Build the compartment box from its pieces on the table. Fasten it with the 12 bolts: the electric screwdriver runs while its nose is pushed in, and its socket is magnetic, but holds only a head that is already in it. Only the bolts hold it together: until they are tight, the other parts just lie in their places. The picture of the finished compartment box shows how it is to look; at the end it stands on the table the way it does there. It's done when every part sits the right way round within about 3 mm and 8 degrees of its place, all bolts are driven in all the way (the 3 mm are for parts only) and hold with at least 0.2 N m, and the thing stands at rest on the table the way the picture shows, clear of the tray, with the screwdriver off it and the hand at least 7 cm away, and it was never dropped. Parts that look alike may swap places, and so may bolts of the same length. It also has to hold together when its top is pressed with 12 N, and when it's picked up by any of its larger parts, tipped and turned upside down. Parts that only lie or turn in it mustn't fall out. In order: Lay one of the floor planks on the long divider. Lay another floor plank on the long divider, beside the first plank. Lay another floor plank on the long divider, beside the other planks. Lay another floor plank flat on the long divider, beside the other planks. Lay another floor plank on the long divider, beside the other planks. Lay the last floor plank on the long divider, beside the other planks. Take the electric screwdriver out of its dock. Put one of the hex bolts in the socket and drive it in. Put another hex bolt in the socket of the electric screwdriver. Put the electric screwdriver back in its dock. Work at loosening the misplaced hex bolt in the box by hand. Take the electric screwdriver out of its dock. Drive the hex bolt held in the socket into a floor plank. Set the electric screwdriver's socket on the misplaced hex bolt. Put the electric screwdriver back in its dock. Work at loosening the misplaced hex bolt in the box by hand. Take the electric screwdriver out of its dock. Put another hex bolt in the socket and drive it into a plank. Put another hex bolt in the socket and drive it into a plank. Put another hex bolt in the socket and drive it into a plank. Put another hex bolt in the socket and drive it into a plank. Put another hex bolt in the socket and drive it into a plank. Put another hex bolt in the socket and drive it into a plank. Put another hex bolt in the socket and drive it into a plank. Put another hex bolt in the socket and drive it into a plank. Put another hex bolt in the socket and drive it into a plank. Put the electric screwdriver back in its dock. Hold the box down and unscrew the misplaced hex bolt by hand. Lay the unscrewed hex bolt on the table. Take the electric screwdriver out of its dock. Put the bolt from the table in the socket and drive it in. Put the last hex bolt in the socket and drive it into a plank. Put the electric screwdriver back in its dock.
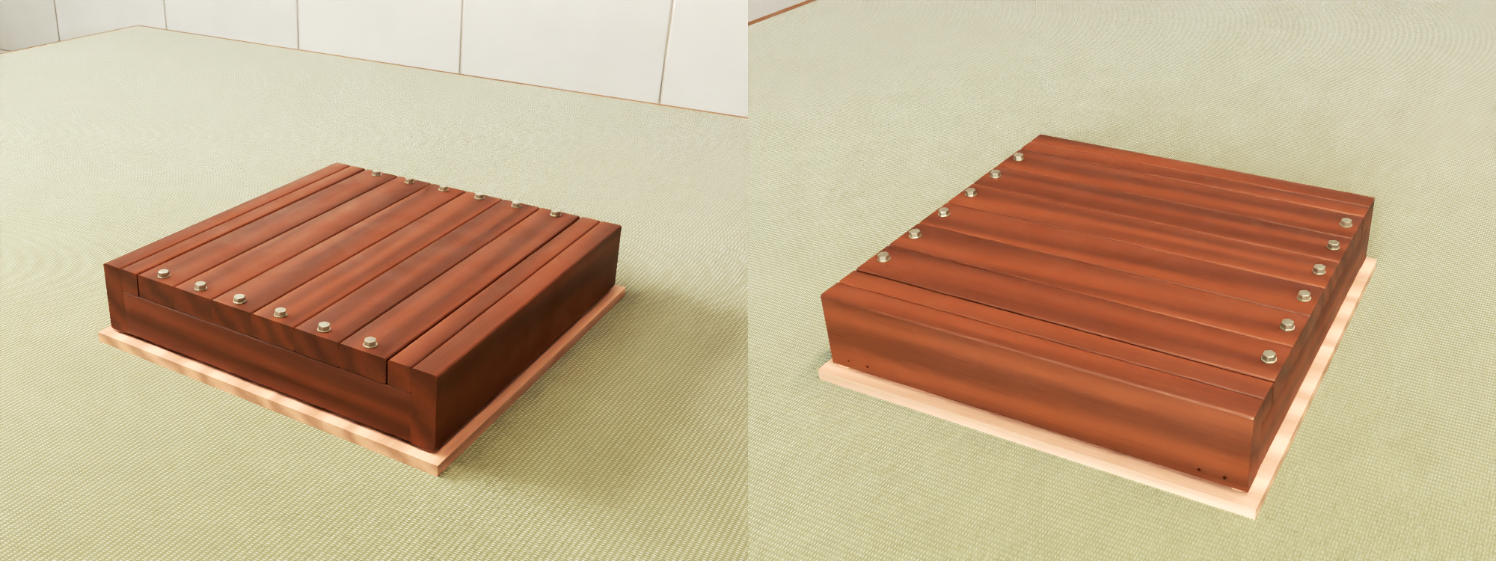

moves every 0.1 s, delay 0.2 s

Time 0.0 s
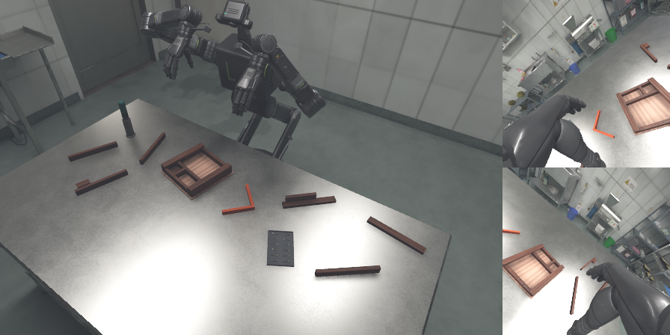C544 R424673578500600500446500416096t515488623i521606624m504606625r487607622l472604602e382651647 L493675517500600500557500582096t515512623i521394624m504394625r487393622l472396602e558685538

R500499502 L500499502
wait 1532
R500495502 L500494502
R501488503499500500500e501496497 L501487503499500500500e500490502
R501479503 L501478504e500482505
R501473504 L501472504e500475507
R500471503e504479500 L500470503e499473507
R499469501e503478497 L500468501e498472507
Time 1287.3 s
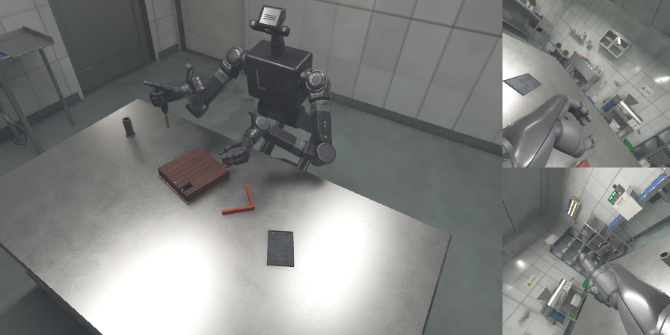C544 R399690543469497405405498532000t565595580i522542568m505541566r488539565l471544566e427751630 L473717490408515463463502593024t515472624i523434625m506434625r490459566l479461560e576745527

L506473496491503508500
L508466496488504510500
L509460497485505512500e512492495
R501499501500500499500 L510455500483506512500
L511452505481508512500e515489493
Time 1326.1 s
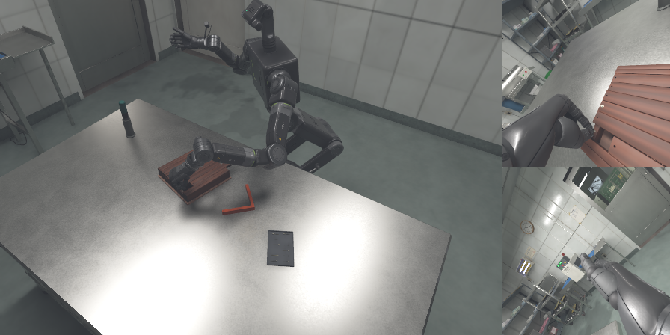C544 R392691694420497440440498580000t564595580i523581605m505584611r486578605l468569591e482748744 L428752483500600500599500512000t514459624i517450625m506456566r490459559l479460553e521732508

Lm500499498r499499499l500499499
L500500500r499499499
L499500500l499499499
Lr500499499
Lr500499499
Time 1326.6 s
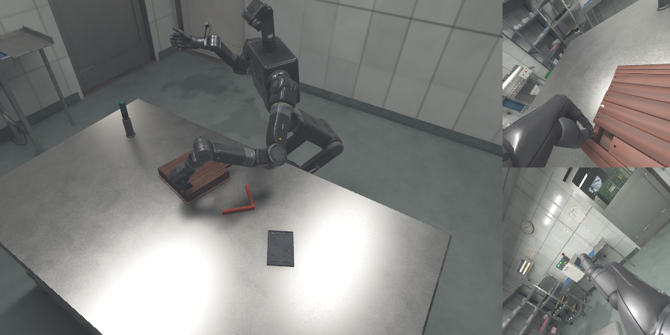C544 R392691694420497440440498580000t564595580i523581605m505584611r486578605l468569591e482748744 L428752482501600500599500512000t514459624i517450625m506455563r490458557l479459551e521732508

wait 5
L501501501
L501504501
L501507500
L500507500
L500507500
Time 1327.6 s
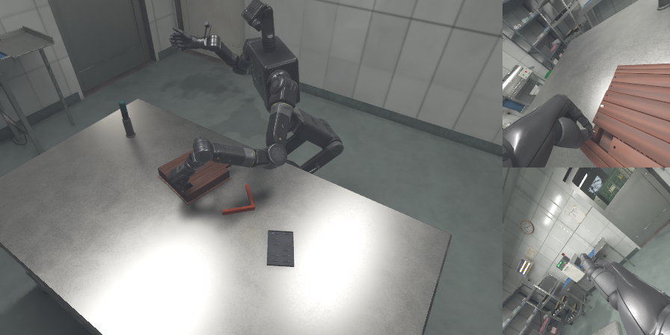C544 R392691695420497440440498580000t564595580i523581605m505584611r486578605l468569591e482748744 L428753483500600500599500512000t514459624i517450625m506455563r490457556l478458551e521732508

hold
hold
hold
L501507501
hold
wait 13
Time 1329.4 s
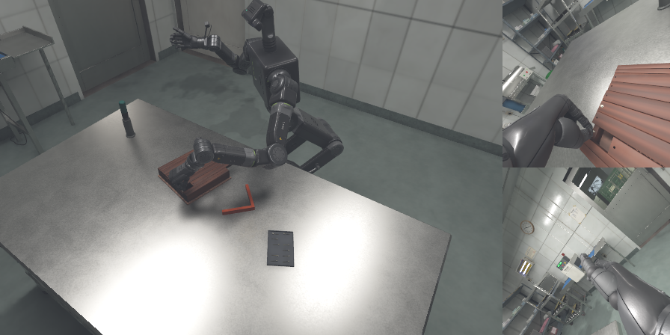C544 R392691695420497440440498580000t564595580i523581605m505584611r486578605l468569591e482748744 L428753483500600499599501512000t513459624i517450625m506455563r490457556l478458551e521733508

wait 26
L501507500501499499500
L501507500501492499500
L501507500500485499500
L500507500500481499500
L500508501500479499500
L501508501501479499500t503489496i502512496
L501508500501479499500t502493498i501508498m500500501r500500501l501500501
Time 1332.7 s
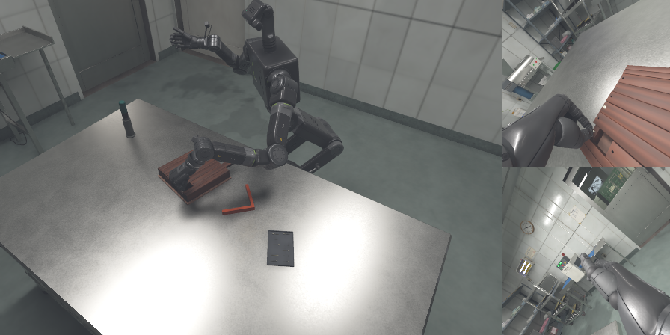C544 R392691695420497440440498580000t564595580i523581605m505584611r486578605l468569591e482748744 L428753482499600499596501529000t513459624i517450625m506455563r490457556l478458551e522734509

L500507500500480499500t503493498m500501503r500501502l501501502
L500507501500480499500t503491498i502508497m500501504r500501503l501501503
L500508501500479499500t503492498i501506498
L500508500501479499500t503491497i501508497m500500501
L500507501501480499500t504491497i501509497m500500499
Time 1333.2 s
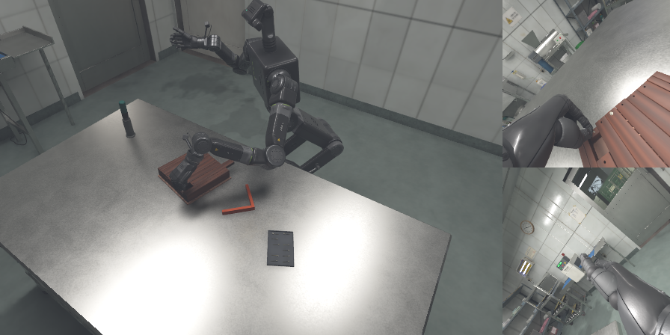C544 R392691695420497440440498580000t564595580i523581605m505584611r486578605l468569591e482748744 L428753482499600499579501561000t512458624i517451625m506456566r490458558l478459553e519736511

L501507500500481499500t504493498i501507498r500500499l500500499
L500507500500487499500t504495499i501505499
Lt504498500i499500500m500500503r500501502l500501502
Lt504496499i500503499m500500504r500501503
L501507501t504498500i500501500m500500504r500501504l501501504
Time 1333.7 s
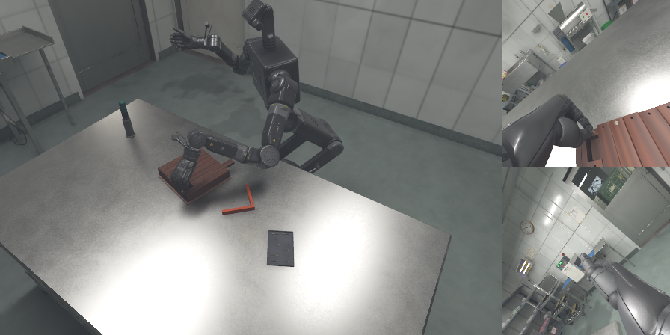C544 R392691695420497440440498580000t564595580i523581605m505584611r486578605l468569591e482748744 L429753482499600499557501582000t511457624i517451625m506456566r490458559l478459553e514738513

Lt504494498i501505498
Lt505495499i501504498r500500501l500500501e500505504
Lt504501501i500498501m500500501r500500501
Lm500500502r500500502l500500501
L500504501i499498501m500500503l500500502
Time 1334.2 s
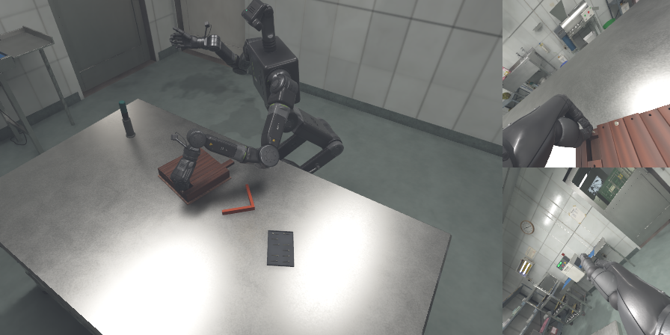C544 R392691695420497440440498580000t564595580i523581605m505584611r486578605l468569591e482748744 L429753482499600499555501584000t511457624i517452624m506456570r490460563l479461557e513738514

L500501501501501499500i499499500
L501497502500505499500t504505501i499495501r500500501
L502494504500509500500t504512501i499489501m500500501r500500501
L503490507500513500500t503515500i499485500r500500501l501500501
L503489508500515500500i499489499
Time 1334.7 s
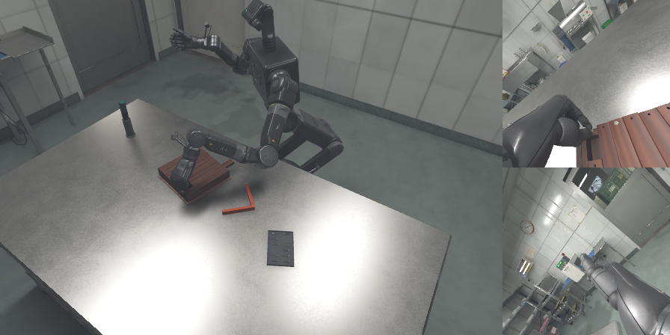C544 R392692695420497440440498580000t564595580i523581605m505584611r486578605l468569591e482748744 L429753482500600500557500582000t512458624i516448626m506456574r490460565l478461559e513738514

L503491507500514500500
L502494505500510500500
hold
hold
hold
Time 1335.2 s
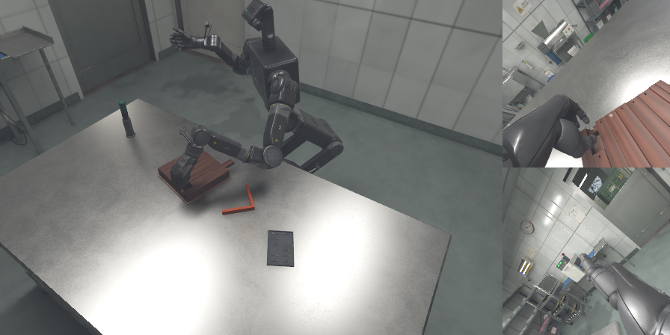C544 R392691695420497440440498580000t564595580i523581605m505584611r486578605l468569591e482748744 L430749485500600499573500568012t515472624i515434625m506456574r490460566l479461560e517737512

hold
L501499500
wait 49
Li500499500
Lt500507502i499491502
Lt499520502i499480502
Lt500530500i500468499
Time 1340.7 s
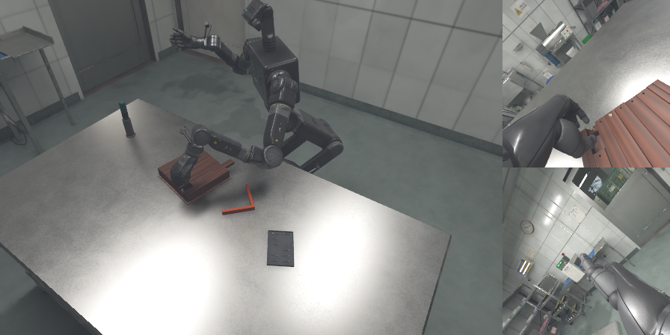C544 R392691695420497440440498580000t564595580i523581605m505584611r486578605l468569591e482748744 L430749486500600500575500567014t515473624i515433625m506456574r490460566l479461560e517737512

Lt500531497i501474497
Li501482497
hold
hold
hold
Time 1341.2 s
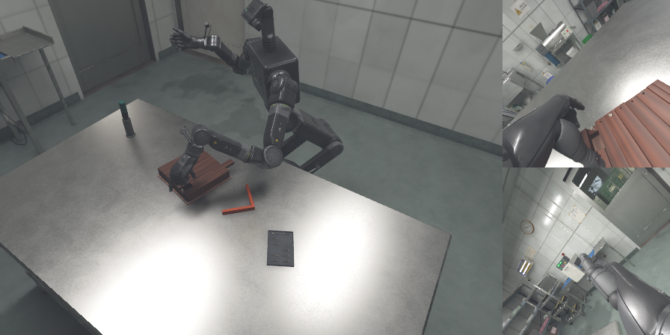C544 R392691695420497440440498580000t564595580i523581605m505584611r486578605l468569591e482748744 L430749486500600500575500567070t515510624i515395624m506456574r490460566l479461560e517737512

Lt500499501i499502501
L501497500t500493501i499507501
L501495500501500500500t500487501i500512501
Lt500487501i500513498
Li500512491
Li501512484
